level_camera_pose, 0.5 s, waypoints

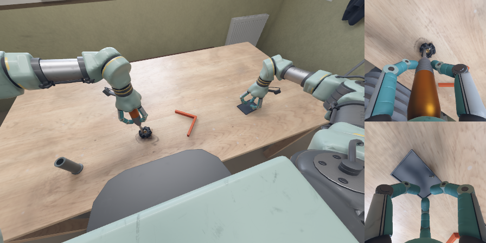R 387 555 511, -1 100 0, -69 -1 -72, 23, tips 0 -20 132, 17 10 133, -17 10 133. L -195 441 329, -1 100 0, -14 0 99, 29, tips 0 21 146, 20 -14 145, -19 -11 145. Base. Camera 1355, 0 82 58, 100 0 0
R597639378499600500431499428023t500500500i500500500m500500500 L451610332499600500486500599029t500500500i500500500m500500500 B500500500

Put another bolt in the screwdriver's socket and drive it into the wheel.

R597639378498600499431498428024 L451613332499600499486500599014t500476487i472519481m528515481
